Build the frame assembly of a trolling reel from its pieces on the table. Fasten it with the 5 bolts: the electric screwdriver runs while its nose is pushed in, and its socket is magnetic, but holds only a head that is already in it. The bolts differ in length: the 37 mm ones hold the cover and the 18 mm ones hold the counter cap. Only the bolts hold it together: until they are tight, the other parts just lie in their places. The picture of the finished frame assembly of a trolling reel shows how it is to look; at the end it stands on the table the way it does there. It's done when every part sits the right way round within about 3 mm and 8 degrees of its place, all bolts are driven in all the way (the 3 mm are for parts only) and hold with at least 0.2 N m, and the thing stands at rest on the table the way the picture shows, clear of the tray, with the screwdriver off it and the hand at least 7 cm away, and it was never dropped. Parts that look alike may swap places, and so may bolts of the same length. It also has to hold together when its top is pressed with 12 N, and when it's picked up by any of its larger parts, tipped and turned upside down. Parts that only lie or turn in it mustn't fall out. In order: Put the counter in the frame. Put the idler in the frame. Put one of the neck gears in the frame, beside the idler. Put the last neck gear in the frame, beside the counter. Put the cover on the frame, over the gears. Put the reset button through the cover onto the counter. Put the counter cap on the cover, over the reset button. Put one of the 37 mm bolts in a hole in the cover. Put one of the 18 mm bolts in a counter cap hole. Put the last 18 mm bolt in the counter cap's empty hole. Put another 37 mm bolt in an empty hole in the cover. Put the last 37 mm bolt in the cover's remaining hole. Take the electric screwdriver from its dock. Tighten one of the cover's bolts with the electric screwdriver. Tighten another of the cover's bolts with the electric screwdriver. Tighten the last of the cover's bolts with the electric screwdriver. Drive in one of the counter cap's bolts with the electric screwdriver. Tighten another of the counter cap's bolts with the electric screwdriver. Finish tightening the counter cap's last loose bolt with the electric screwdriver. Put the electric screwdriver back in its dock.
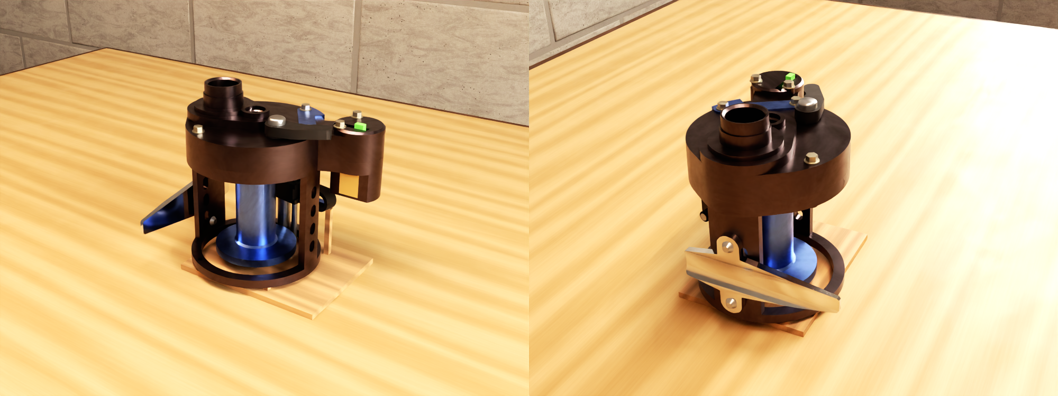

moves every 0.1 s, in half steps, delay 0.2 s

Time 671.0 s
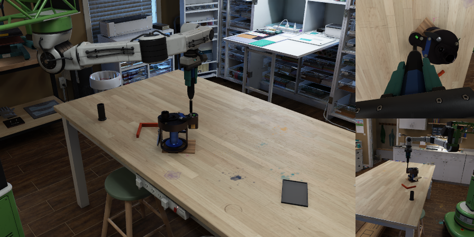C527 R512651638500600500433500426032e477589563

hold
R499506498
hold
hold
hold
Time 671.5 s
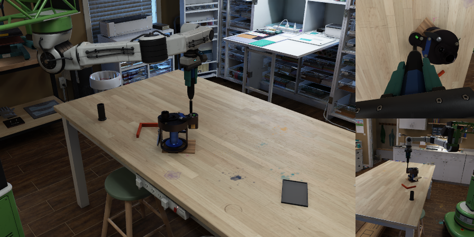C527 R512651638500600500433500426032e477589563

hold
hold
R497506499
hold
hold
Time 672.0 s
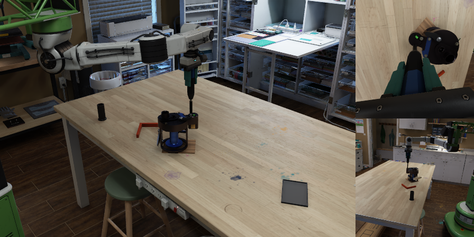C527 R512651638500600500433500426032e477589563

R500504500
hold
R500506500
hold
hold
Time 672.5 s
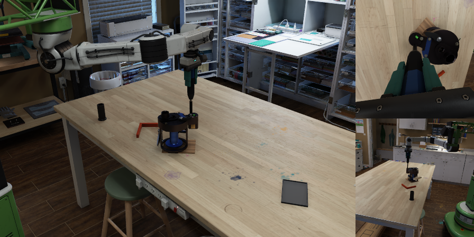C527 R512652638500600500433500426032e477589563

hold
hold
hold
hold
R500506500
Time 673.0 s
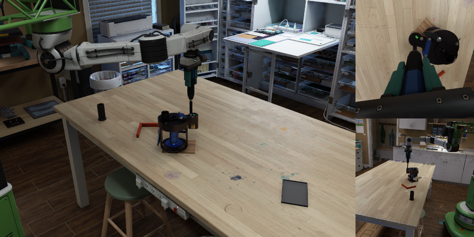C527 R512652638500600500433500426032e477589563

hold
hold
R499506498
hold
hold
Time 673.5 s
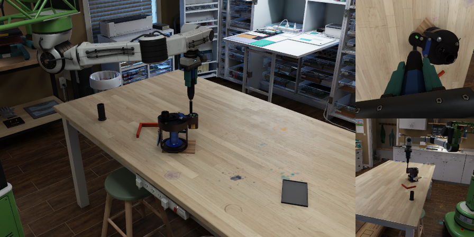C527 R512652638500600500433500426032e477589563

hold
hold
hold
hold
hold
